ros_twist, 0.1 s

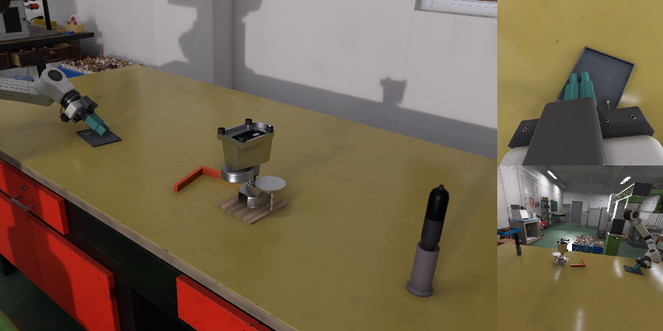R 637 38 782, 33 -69 -64, -91 -42 0, 6. Base. Camera -122 -1290 1346, 67 61 -43, 67 -74 2

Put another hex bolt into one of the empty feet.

twist: {linear: {x: -0.008, y: -0.021, z: 0.100}, angular: {x: 0.06, y: -0.06, z: -0.09}}
gripper: {position: 0.000}
cmd_vel: {linear: {x: 0.000, y: 0.000}, angular: {z: 0.00}}
